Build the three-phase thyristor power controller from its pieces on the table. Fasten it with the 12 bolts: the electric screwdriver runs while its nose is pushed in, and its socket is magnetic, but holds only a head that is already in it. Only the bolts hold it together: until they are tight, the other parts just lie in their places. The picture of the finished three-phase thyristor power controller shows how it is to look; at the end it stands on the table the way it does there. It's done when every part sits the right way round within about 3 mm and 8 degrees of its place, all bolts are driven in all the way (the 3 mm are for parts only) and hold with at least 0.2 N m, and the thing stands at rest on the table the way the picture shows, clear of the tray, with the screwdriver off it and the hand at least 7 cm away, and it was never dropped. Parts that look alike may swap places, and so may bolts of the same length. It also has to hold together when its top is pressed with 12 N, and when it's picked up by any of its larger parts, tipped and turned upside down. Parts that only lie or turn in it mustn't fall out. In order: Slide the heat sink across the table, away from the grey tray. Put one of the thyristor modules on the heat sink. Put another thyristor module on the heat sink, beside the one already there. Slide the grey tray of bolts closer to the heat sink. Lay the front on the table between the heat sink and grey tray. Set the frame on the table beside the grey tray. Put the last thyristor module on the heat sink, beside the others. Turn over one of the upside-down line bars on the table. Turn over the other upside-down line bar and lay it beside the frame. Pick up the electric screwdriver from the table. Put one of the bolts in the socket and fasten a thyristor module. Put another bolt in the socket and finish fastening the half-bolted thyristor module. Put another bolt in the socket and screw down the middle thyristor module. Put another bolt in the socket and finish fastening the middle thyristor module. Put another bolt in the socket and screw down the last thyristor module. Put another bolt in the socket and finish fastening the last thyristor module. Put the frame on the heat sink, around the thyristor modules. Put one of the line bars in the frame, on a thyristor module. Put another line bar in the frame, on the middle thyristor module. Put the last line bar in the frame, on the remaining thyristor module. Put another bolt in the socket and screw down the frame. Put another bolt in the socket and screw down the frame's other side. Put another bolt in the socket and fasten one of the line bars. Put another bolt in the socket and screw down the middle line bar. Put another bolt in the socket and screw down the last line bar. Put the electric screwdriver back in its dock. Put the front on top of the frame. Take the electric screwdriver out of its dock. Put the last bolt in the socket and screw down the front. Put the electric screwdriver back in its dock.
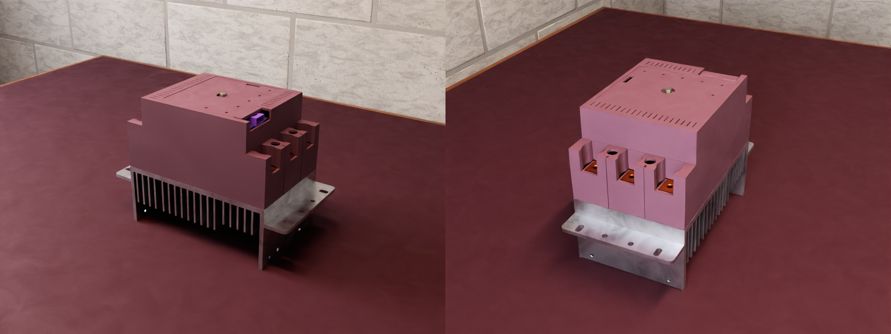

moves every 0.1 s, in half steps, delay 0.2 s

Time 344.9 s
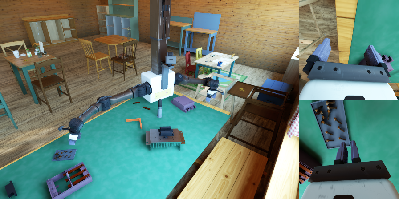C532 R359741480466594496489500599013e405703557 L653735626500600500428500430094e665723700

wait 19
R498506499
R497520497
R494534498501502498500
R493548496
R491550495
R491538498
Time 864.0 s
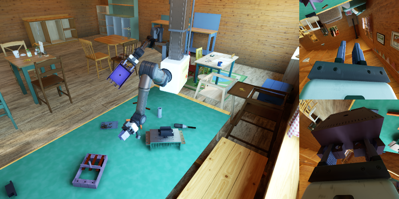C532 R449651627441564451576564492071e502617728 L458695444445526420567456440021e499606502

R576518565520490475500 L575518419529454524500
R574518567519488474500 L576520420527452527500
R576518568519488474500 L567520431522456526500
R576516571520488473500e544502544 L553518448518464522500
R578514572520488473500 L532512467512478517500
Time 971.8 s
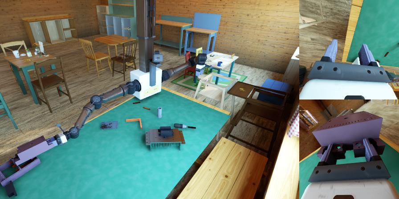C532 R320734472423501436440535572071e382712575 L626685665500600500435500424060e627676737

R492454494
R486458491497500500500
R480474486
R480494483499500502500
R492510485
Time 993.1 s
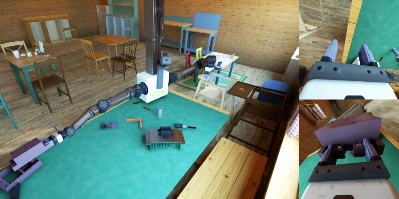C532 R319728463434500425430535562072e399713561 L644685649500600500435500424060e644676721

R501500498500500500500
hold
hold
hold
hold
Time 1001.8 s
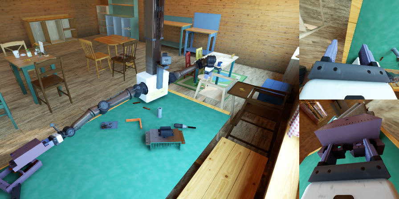C532 R319728462436500423428534560072e401715559 L643685649500600501435500424060e644676721

R564500451497486500500
R560498456
R551498464497494500500
R533496478496502502500
R520496491497504500500
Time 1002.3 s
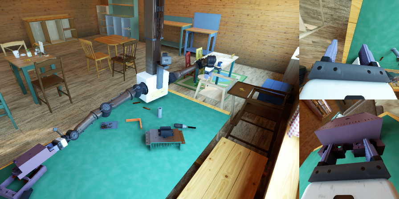C532 R333728450441501419424535555072e407717553 L643685649500600501435500424060e644676721

R507496501
hold
R501498498499498502500
hold
R504498498
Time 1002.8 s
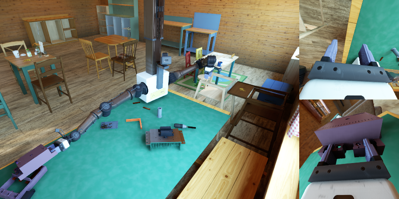C532 R336728448439501421426535557072e406716553 L643685649500600500435500424060e644676721

hold
hold
hold
hold
hold
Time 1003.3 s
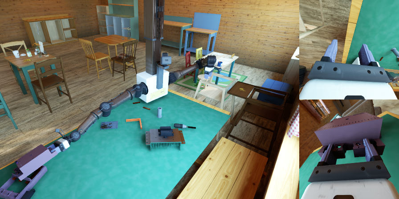C532 R336728448439501421426535558072e407716553 L644685649500600500435500424060e644676721

hold
hold
hold
hold
hold
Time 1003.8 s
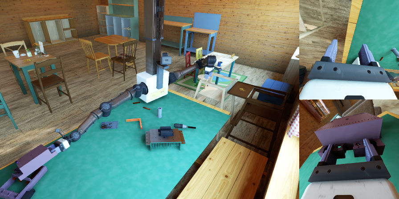C532 R336728448438501421426535558072e407716553 L644685649500600500435500424060e644676721

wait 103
R507496495497494500500
R515496489498488499500
R525498482500482500500
R539498475500480500500
R547500469498482499500
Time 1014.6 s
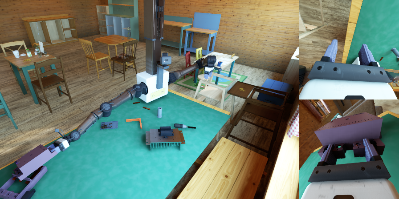C532 R336728448440501420425535556072e408716552 L643685649500600501435500424060e644676721

R552500465497484500500
R560500462497482500500
R563498461497484500500
R558498468
R549496476
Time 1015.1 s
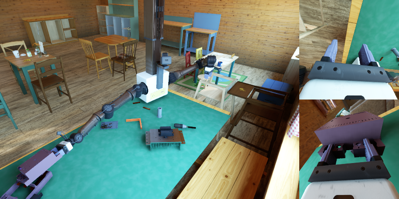C532 R346729440449502414420535548072e412718549 L644685649500600500435500424060e644676721

R533496486497496500500
R521496494497502500500
R513498500498502499500
hold
hold
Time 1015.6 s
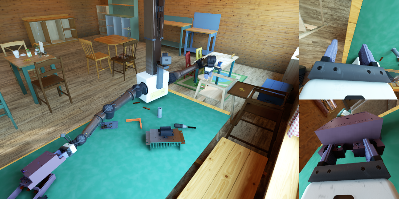C532 R353728436447501415421535550072e414717547 L644685649500600500435500424060e644676721

hold
hold
hold
hold
hold
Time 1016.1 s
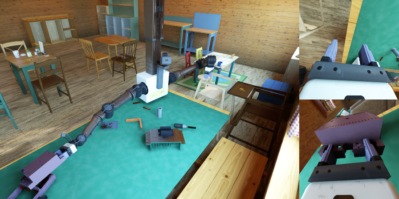C532 R353728436447501416421536550072e413716548 L644685649500600500435500424060e644676721

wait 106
R514496493499492502500
R521498487499486502500
R534500481500480500500
R546500476498474499500
R556498473498474499500
R561498473500478500500
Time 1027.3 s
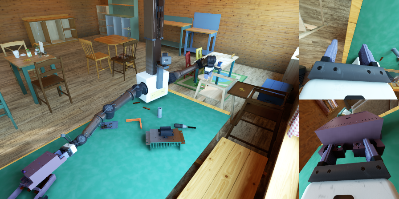C532 R355729435450501413419535547073e415717547 L643685649500600500435500424060e644676721

R565496471498480499500
R565498471498480499500
R563498474
R554496482
R540494489497496500500
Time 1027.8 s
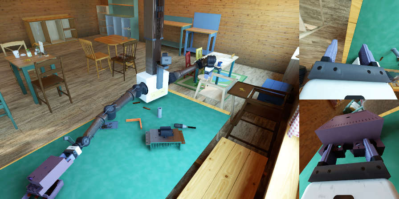C532 R367729428463502407413535536073e418718545 L643685649500600500435500424060e644676721

R523496498497504500500
R513498503497504500500
hold
hold
hold
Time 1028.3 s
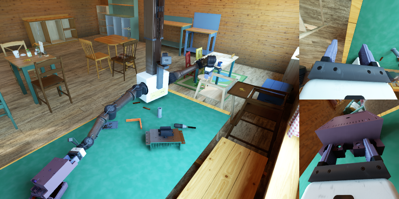C532 R374728425460502408415535538073e418716544 L644685649500600500435500424060e644676721

hold
hold
hold
hold
hold
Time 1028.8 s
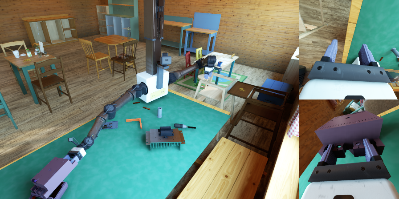C532 R373728426459502409415535539072e417716545 L644685649500600500435500424060e644676721

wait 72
R508498499
R519498493500490500500
R536498485500482500500
R556498479498478499500
R568498478498478499500
R578498479500478497500
R579496480500480497500
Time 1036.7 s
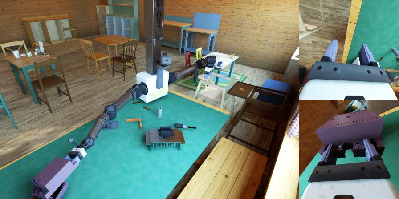C532 R377728424464502407413535534073e420717543 L643685649500600500435500424060e644676721

R575498484500482500500
R574498486500482500500
R569500489e491486505
R562498491
R544498495498496499500
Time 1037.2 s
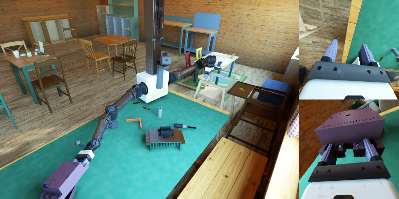C532 R393728419474502404410535525073e422716542 L643685649500600500435500424060e644676721

R524498499497502500500
R512496502497502500500
hold
hold
hold
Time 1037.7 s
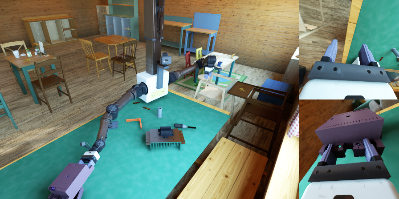C532 R400729417471503404411535528073e423714541 L644685649500600500435500424060e644676721

hold
hold
R507496501
hold
hold
hold
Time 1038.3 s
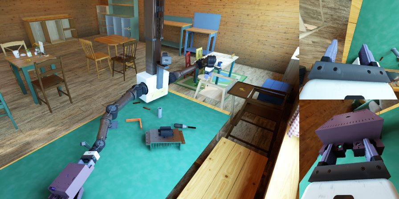C532 R400729417471503404411535528073e423714542 L644685649500600500435500424060e644676721

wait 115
R506496508500500500500
R504496517500506500500
R507496526
R509492533502500501500
R514480543507498504500
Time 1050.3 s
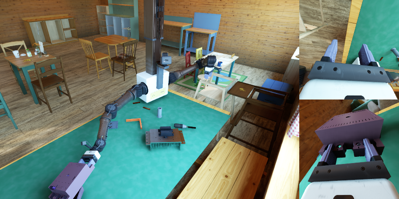C532 R400729418469503405411535530072e420713543 L644685649500600500435500424060e644676721

R516470550518500507500
R521462556525498508500
R527456559528496507500
R525456557530494507500
R526456553533494504500
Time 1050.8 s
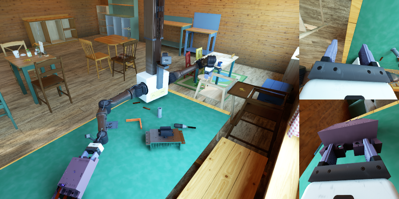C532 R405723431468514406410528535071e405710554 L644685649500600500435500424060e644676721

R526456550536494501500
R527456549537494499500
R526454550538494498500
R524456549537494497500
R521468543535496495500
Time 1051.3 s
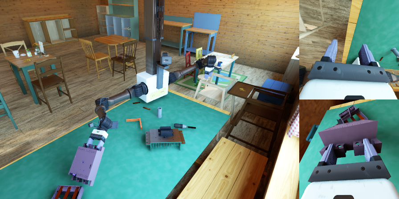C532 R411713446471542414408514537071e398709561 L644685649500600500435500424060e644676721

R518478538533498491500
R515486536533498488500
R516492534533498488500
R513504529534500487500
R509520523533500486500
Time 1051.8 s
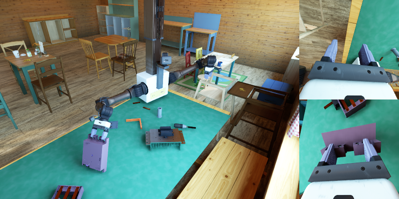C532 R417705458478569432407507537071e400707559 L644685649500600500435500424060e644676721

R504528517526500488500
R501530511515502492500
R498528506
hold
R492524501503500497500
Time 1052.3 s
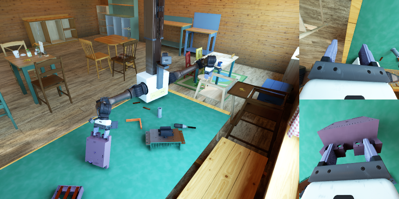C532 R419707463484584448408506538071e403705556 L644685648500600500435500424060e644676721

hold
hold
hold
hold
hold
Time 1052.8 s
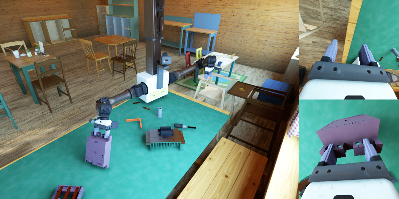C532 R420708464485585450408506538071e403705556 L644685648500600500435500424060e644676721

hold
hold
hold
hold
hold
hold
hold
hold
hold
hold
hold
hold
hold
hold
hold
R491520498
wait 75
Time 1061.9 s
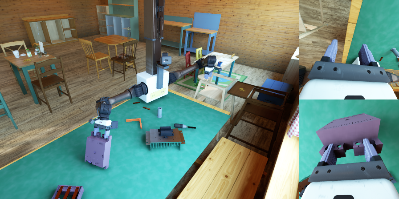C532 R420708464485585450408506538071e403705557 L644685648500600500435500424060e644676721

hold
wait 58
R498508499503490503500
R502500501505482507500
R502498501513488503500
R500498500521500499500
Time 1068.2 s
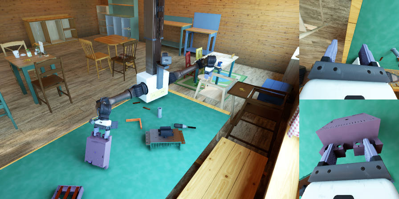C532 R420708464486586451406504534071e403705556 L644685649500600500435500424060e644676721

R500498500518504497500
hold
hold
hold
hold
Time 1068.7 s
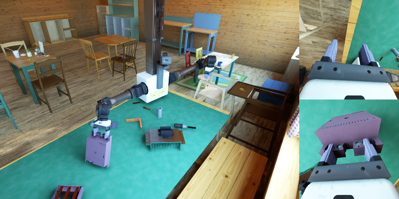C532 R420708464487591460405501533071e407703553 L644685648500600500435500424060e644676721

R500500500500500500507
hold
R500500500
hold
hold
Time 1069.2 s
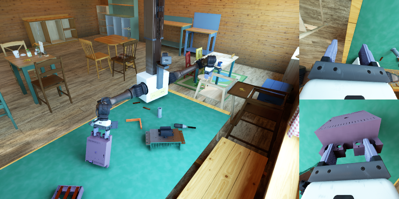C532 R420708465487591460405500533071e407703553 L644685649500600500435500424060e644676721

R500502497
R500506497
R500508497
R498512496
R499516494
R499518494
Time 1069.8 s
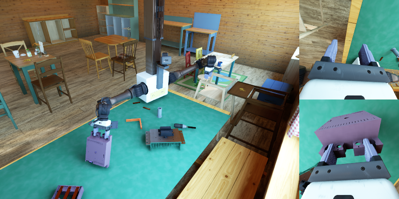C532 R420708464487591460405501533071e407703553 L644685649500600500435500424060e644676721

R498516496
R498514496
hold
R500514497501500498500
hold
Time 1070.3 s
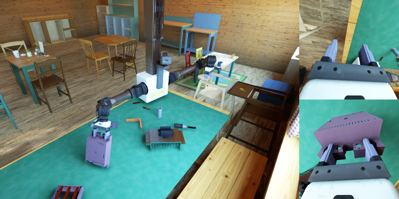C532 R419710463486591460406500533071e407703553 L644685649500600500435500424060e644676721

hold
hold
R501514498501500498490
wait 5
R500512500
R502510501
R502508501
hold
